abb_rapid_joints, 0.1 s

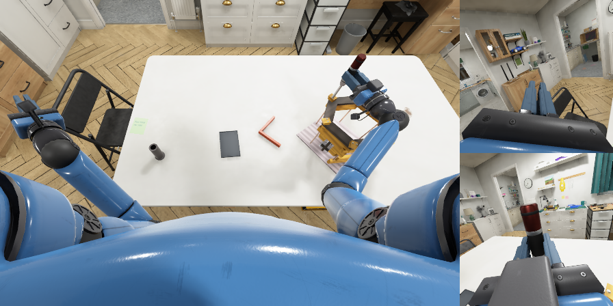R joints 41 23 85 83 -64 -70, 655 -447 335, 92 38 3, 38 -93 0, 30. L joints 45 0 130 0 -35 150, 452 588 416, 71 70 8, 64 -58 -50, 8. Torso joints 681. Base. Head 0 64. Camera 90 1 826, 44 0 -90, 0 -100 0
T_ROB_R: MoveAbsJ [40.5,22.7,85.3,82.6,-63.8,-70.4], vmax, fine, tool0;
T_ROB_R: g_MoveTo 29.6;
T_ROB_L: MoveAbsJ [45.0,-0.1,130.1,0.2,-35.1,149.8], vmax, fine, tool0;
T_ROB_L: g_MoveTo 8.4;
Set_torso [681.2];
Set_base [0.0,0.0,0.0];
Set_head [0.1,64.1];

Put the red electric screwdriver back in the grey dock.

T_ROB_R: MoveAbsJ [40.9,23.6,84.5,82.8,-65.6,-70.4], vmax, fine, tool0;
T_ROB_R: g_MoveTo 0.0;
T_ROB_L: MoveAbsJ [44.9,0.0,130.1,0.1,-35.1,149.8], vmax, fine, tool0;
T_ROB_L: g_MoveTo 9.2;
Set_base [0.0,0.1,0.0];
Set_head [0.2,64.1];
